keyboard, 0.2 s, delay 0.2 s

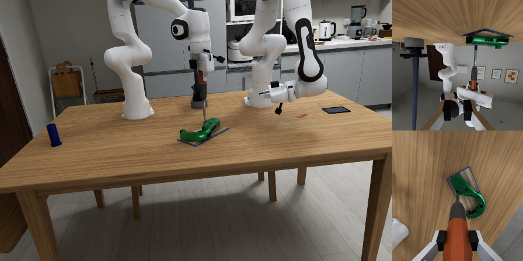R 12 266 1255, 1 100 0, 34 0 -94, 30. L 289 380 1301, -98 14 16, -16 0 -99, 16. Camera 519, -3 38 92, 100 7 0

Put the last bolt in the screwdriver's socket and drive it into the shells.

R> d1 f4 x30
